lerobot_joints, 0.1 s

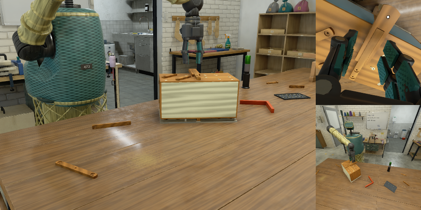R joints 133 -7 57 84 -44 -67 96, 674 271 233, 8 -5 -100, 46 89 0, 46. Torso joints 505. Base. Camera 1514 -576 387, -75 59 -29, 62 79 -1
{"j1.pos": 133.3, "j2.pos": -7.4, "j3.pos": 57.3, "j4.pos": 84.3, "j5.pos": -43.8, "j6.pos": -67.2, "j7.pos": 96.5, "grip.pos": 41, "t1.pos": 504.7, "forward.pos": 0.0, "left.pos": 0.0, "turn_left.pos": 0.0}

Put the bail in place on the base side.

{"j1.pos": 130.7, "j2.pos": -7.1, "j3.pos": 56.7, "j4.pos": 81.3, "j5.pos": -40.9, "j6.pos": -68.1, "j7.pos": 100.4, "grip.pos": 41, "t1.pos": 506.8, "forward.pos": 0.0, "left.pos": 0.0, "turn_left.pos": 0.0}
